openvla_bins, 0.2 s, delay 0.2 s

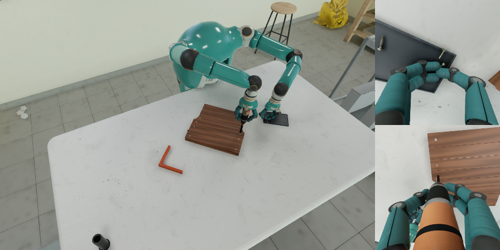R 298 -35 1198, 2 64 77, -93 -27 25, 25, tips 0 -22 145, 12 22 146, -12 19 146. L 485 -39 1410, -9 66 75, -98 8 -18, 0, tips 0 6 128, 12 -3 130, -12 -3 129. Base. Camera 1065, -1 -64 -77

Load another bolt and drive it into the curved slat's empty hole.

128 130 130 128 128 128 21 128 128 128 128 128 128 128 128 128 128 126 125 128 128 128 0 128 128 128 128 128 128 128 128 128 128 128 128
